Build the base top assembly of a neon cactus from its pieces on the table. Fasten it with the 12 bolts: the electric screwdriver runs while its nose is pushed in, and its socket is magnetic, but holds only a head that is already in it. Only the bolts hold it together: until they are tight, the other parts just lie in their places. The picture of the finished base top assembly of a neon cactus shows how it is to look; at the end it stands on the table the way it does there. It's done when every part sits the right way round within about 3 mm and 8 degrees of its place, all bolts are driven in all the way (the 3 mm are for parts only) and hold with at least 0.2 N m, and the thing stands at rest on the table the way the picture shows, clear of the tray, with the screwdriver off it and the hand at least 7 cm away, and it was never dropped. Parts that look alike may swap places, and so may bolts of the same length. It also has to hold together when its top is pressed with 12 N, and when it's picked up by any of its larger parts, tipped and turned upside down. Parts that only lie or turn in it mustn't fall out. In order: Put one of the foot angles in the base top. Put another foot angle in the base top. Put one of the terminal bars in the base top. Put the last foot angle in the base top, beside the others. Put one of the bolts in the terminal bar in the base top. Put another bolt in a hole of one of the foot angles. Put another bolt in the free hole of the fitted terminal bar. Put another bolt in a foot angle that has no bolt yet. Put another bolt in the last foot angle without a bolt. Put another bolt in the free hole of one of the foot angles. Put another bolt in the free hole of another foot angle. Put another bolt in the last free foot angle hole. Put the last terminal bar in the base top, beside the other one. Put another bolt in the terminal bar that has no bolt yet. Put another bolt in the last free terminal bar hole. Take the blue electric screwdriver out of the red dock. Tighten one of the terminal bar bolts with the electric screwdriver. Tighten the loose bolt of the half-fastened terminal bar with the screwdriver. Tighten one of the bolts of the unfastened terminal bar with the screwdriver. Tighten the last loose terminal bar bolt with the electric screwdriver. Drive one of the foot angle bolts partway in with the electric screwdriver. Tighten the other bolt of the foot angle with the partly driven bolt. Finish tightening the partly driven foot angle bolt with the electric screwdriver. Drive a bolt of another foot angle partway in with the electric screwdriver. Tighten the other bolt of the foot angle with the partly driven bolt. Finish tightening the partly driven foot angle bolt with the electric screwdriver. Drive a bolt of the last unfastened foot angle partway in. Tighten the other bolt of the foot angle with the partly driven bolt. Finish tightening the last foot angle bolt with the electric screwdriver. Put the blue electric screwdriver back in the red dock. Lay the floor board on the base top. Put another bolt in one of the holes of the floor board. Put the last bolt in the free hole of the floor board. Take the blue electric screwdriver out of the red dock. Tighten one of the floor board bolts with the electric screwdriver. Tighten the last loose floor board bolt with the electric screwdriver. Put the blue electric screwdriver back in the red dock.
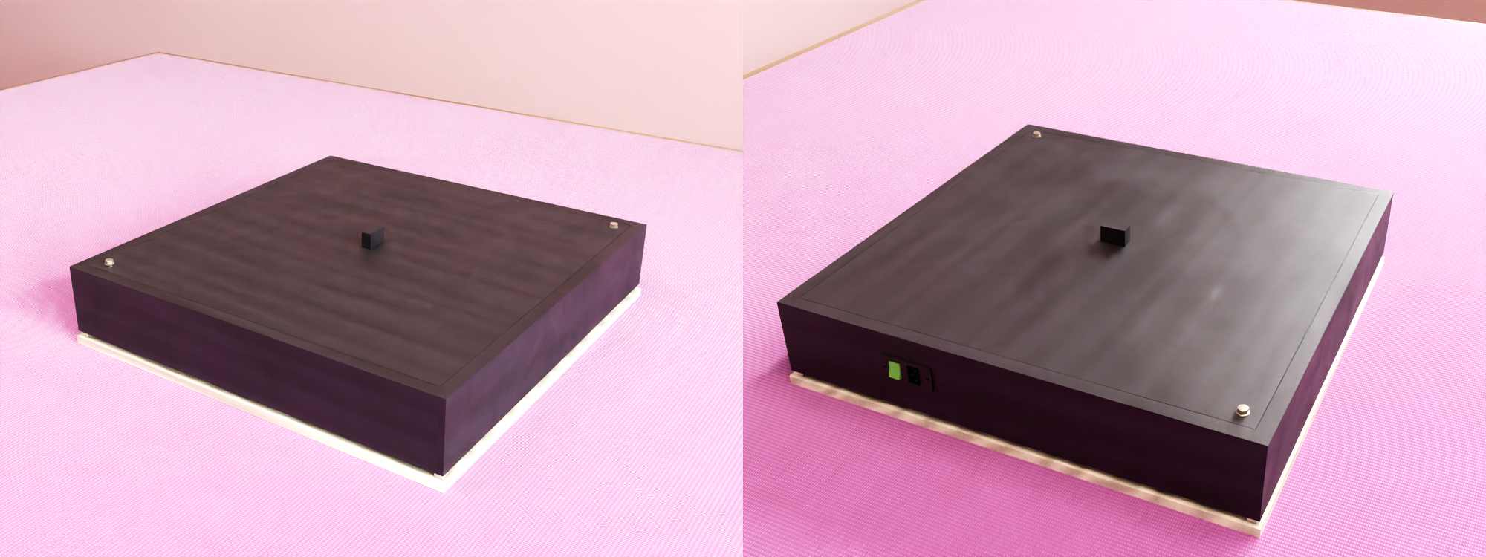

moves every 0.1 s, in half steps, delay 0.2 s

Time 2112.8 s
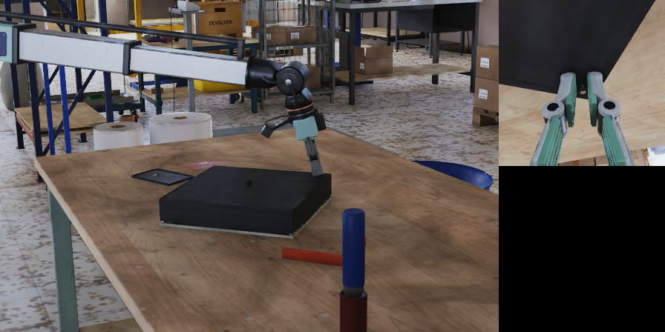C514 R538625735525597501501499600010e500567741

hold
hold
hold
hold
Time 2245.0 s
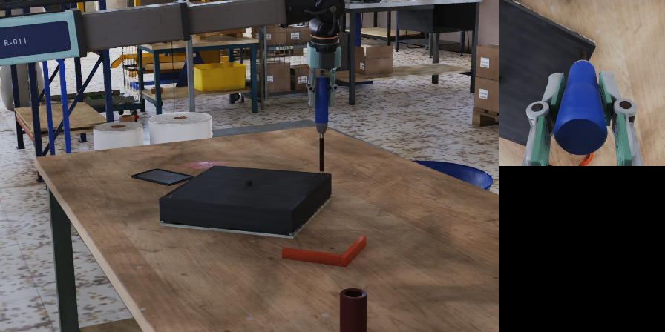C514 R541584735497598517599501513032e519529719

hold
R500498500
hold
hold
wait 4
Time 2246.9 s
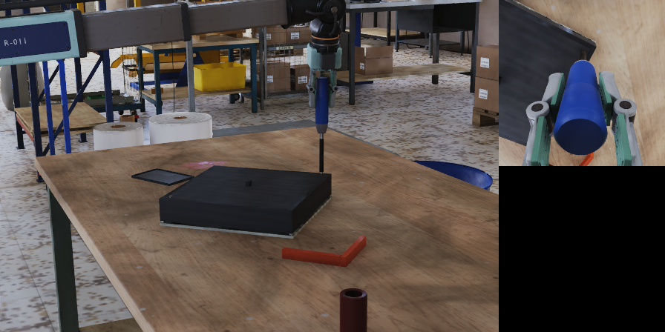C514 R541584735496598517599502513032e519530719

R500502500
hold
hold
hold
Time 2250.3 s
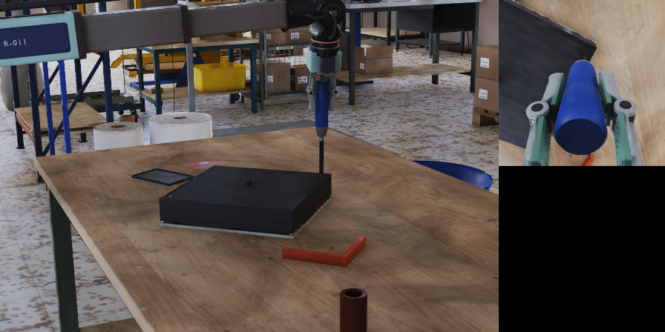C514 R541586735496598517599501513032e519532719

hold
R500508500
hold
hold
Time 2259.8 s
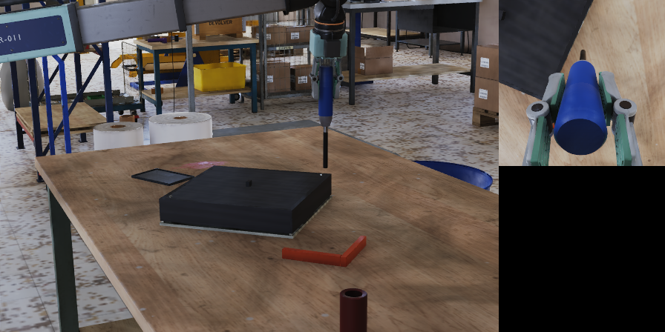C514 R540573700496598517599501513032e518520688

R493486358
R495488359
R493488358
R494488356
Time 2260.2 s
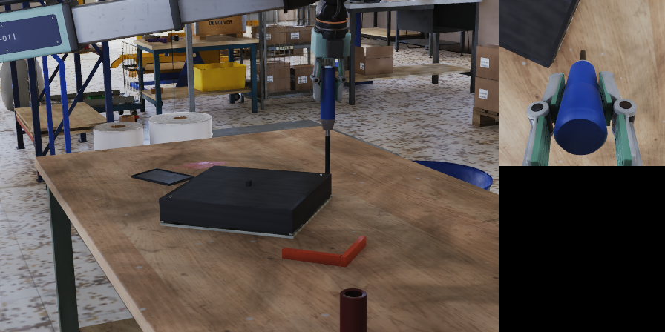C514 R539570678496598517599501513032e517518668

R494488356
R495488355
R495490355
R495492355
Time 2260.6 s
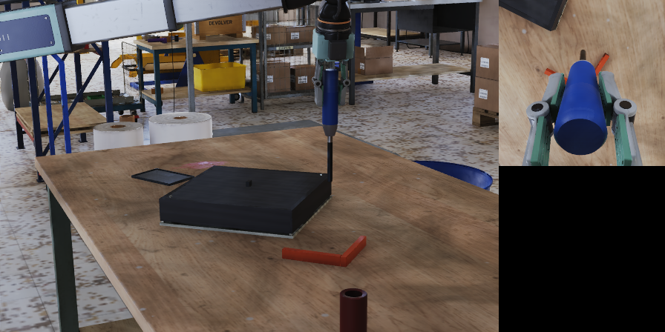C514 R538569656496598517599501513032e516516649

R495494355
R492494355
R493496354
R493494354
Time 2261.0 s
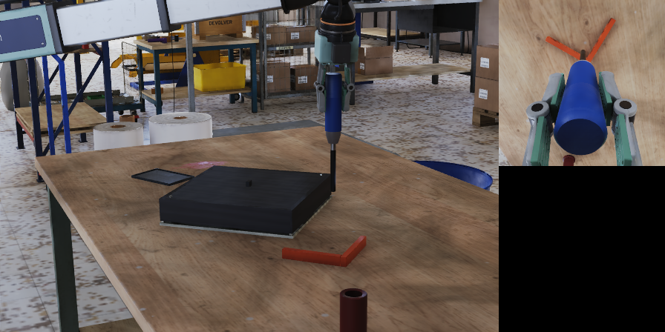C514 R538568634497598517599501513032e516515629

R496494353
R497494356
R497494356
R496496357
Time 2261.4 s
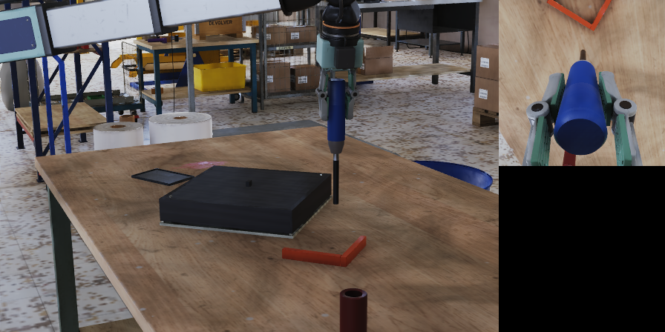C514 R537567612497598517599501513032e515515610

R494498356
R494498356
R494496356
R493496358
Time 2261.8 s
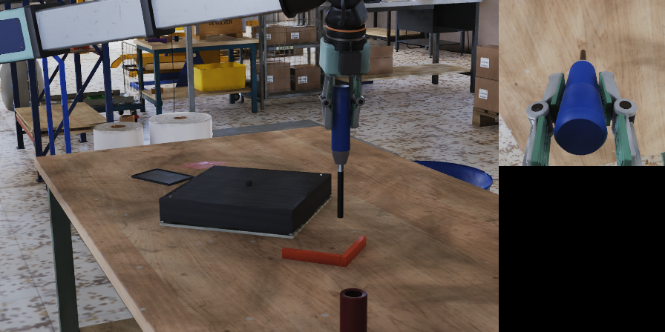C514 R536567590497598517599501513032e516514590

R493496358
R491498357
R492498355
R492500355
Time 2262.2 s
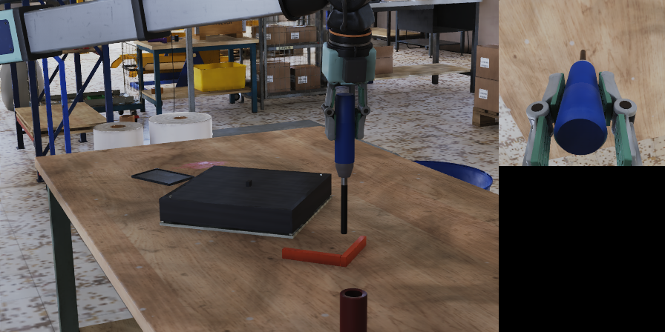C514 R536567571497598517599501513032e516514570

R494502356
R496506365
R499508380
R499510405
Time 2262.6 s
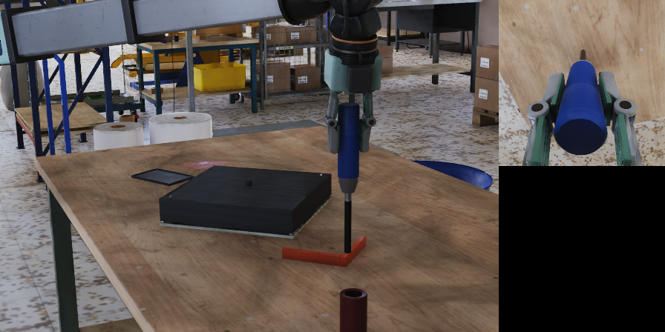C514 R534567546497598517599501513032e516514550

R498508430
R497508452
R499506469
R498508483
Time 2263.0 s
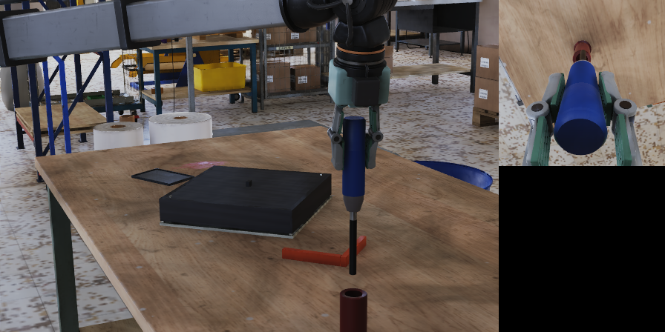C514 R534568530497598517599501513032e516516535

R499506490
R499504497
hold
R500500500
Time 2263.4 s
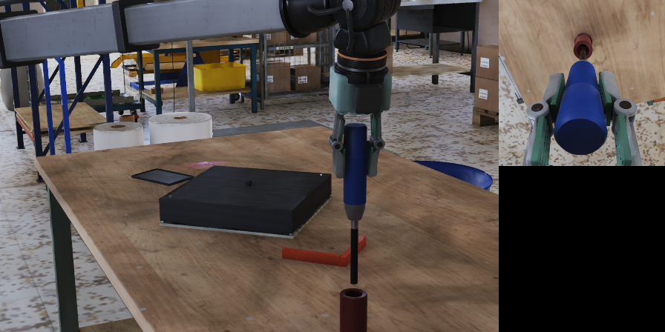C514 R534570526497598517599501513032e516517531

hold
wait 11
R499500502
R497506501501502498500
R497510501
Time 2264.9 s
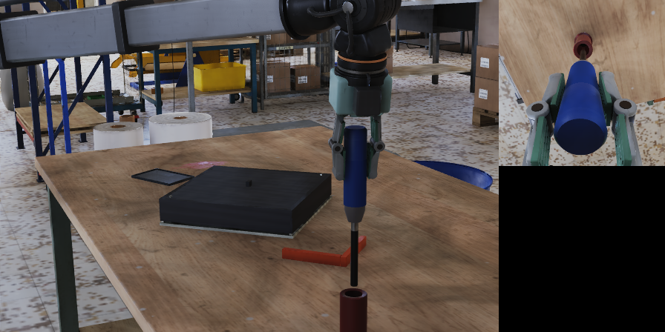C514 R534570526497598517599501513032e516517531

R497514501
R497516501
R499520502
R500526500
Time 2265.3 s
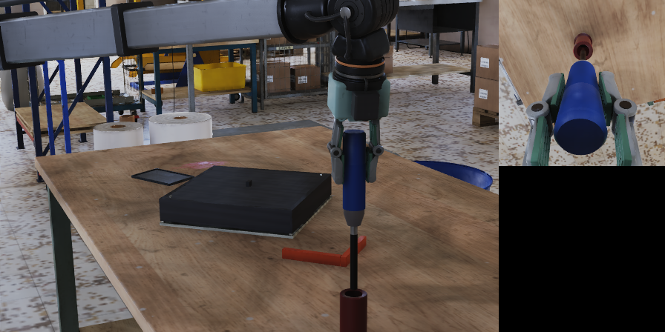C514 R534572526498598517599500512032e516519531

R500532500
R500542500
R500554500
R500562500
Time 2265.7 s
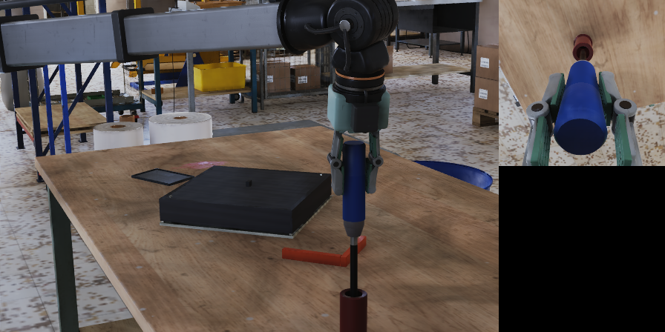C514 R534577526498598517599500512032e515522531

R500570500
R500572500
R500570500
R500560500
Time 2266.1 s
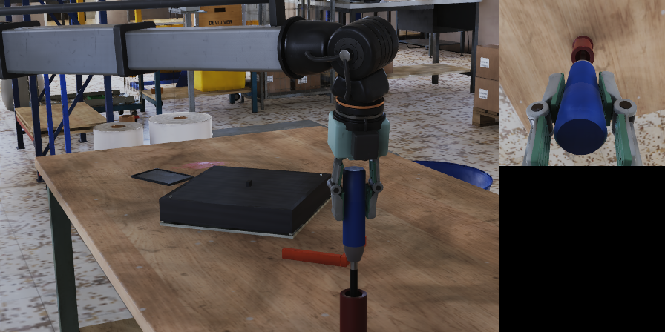C514 R534586526498598518599500512032e515530531

R498552499
R498538499
R498528499
R500520500
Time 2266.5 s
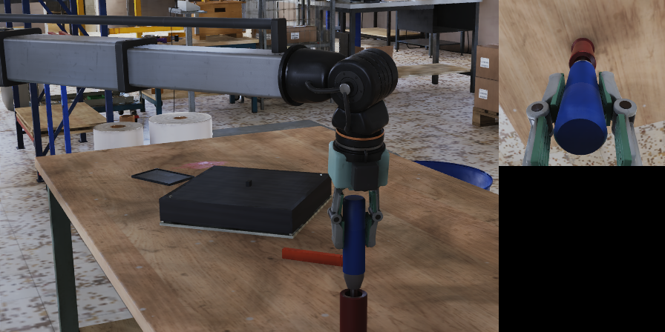C514 R534596526498598518599500512032e515540531

R499514502
R499508502
R500506500
R500504500
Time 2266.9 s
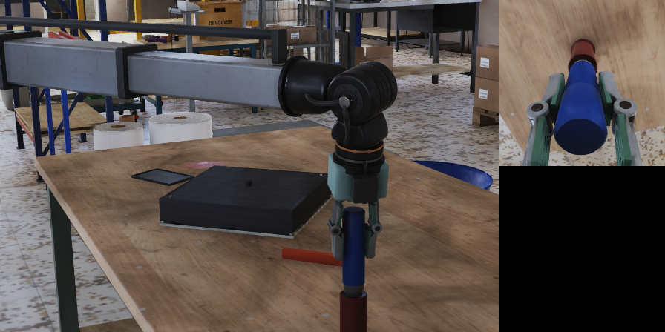C514 R534600526498598518599500512032e515543531

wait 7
R500498500
R500500500500500500524
hold
hold
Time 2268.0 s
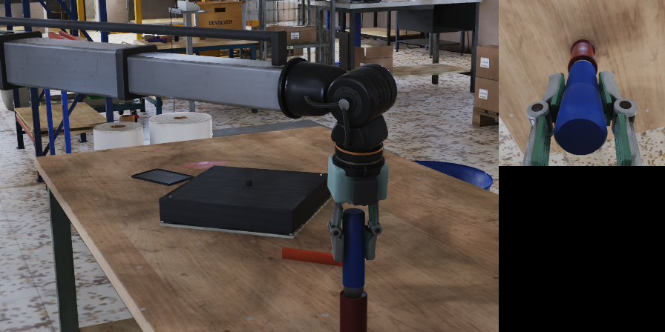C514 R534600526498598518599500512032e515544531

hold
R500498500
R500494500
R500486500
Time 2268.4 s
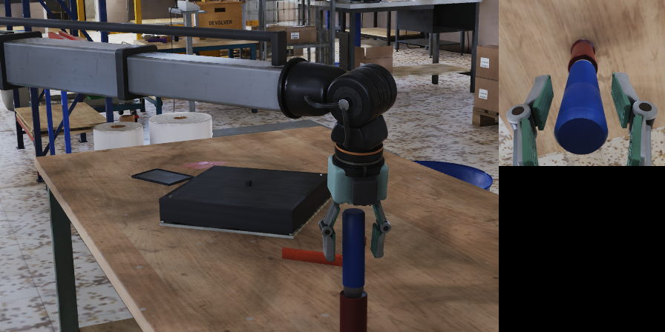C514 R534600526498598518599500512056e515544531

R500476500
R499464502
R499448502
R499434502
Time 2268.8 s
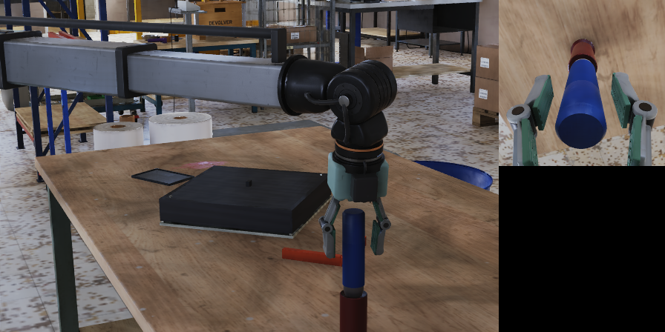C514 R534598526498598518599500512056e515543531

R500422500
R499416497
R499420497
R500428500
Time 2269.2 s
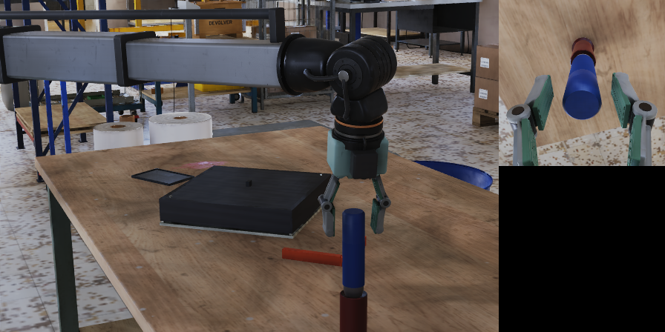C514 R534590526498598518599500512056e515535531

R500444500
R502460501
R500476500
R500486500
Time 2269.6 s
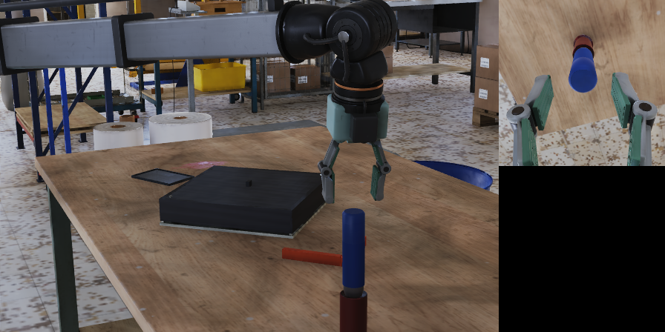C514 R534578526498598518599500512056e515524531

hold
hold
hold
hold
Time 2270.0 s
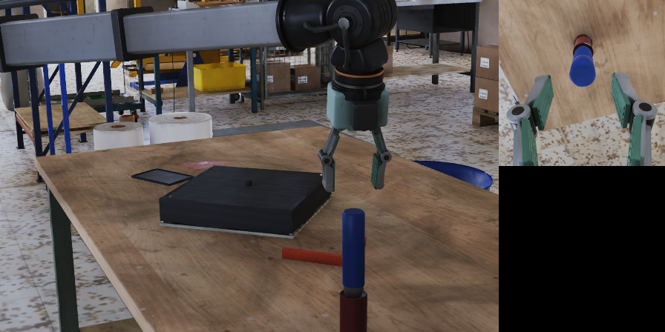C514 R534575526498598518599500512056e515521531

hold
hold
hold
hold
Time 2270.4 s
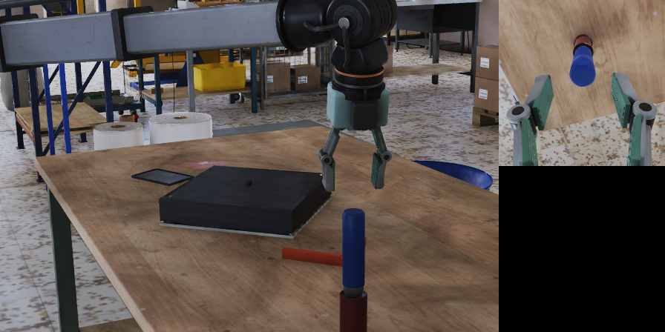C514 R534575526498598518599500512056e515521531

hold
hold
hold
hold
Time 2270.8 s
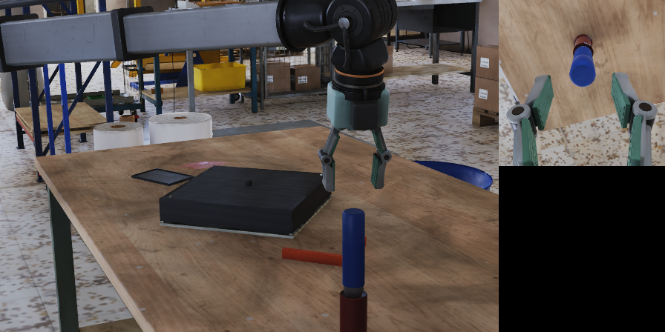C514 R534575526498598518599500512056e515521531

done
